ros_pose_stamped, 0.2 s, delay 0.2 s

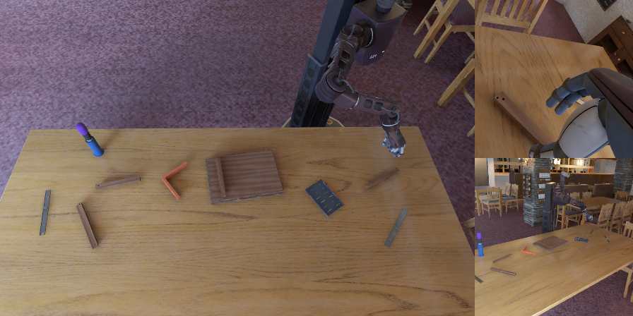R 482 -196 150, 0 0 -100, 99 10 0, 44, tips 12 11 104, 20 68 105, 5 68 105, -8 34 55, -18 32 50. Base. Camera 726 -1121 1180, -44 28 -85, 52 86 2
pose: {position: {x: 0.4820, y: -0.1960, z: 0.1500}, orientation: {x: 0.669, y: 0.743, z: 0.002, w: 0.001}}
gripper: {position: 0.0442}
thumb: {thumb_x: 0.0123, thumb_y: 0.0109, thumb_z: 0.1044}
index: {index_x: 0.0202, index_y: 0.0676, index_z: 0.1055}
middle: {middle_x: 0.0053, middle_y: 0.0677, middle_z: 0.1052}
ring: {ring_x: -0.0083, ring_y: 0.0336, ring_z: 0.0552}
little: {little_x: -0.0178, little_y: 0.0325, little_z: 0.0499}
base: {forward: 0.0000, left: 0.0000, turn_left: 0.000}

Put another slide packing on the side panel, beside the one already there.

pose: {position: {x: 0.4694, y: -0.2265, z: 0.1491}, orientation: {x: 0.714, y: 0.700, z: 0.000, w: 0.000}}
gripper: {position: 0.0443}
thumb: {thumb_x: 0.0124, thumb_y: 0.0105, thumb_z: 0.1044}
index: {index_x: 0.0202, index_y: 0.0678, index_z: 0.1055}
middle: {middle_x: 0.0053, middle_y: 0.0675, middle_z: 0.1052}
ring: {ring_x: -0.0084, ring_y: 0.0336, ring_z: 0.0549}
little: {little_x: -0.0179, little_y: 0.0326, little_z: 0.0497}
base: {forward: 0.0001, left: 0.0000, turn_left: 0.000}
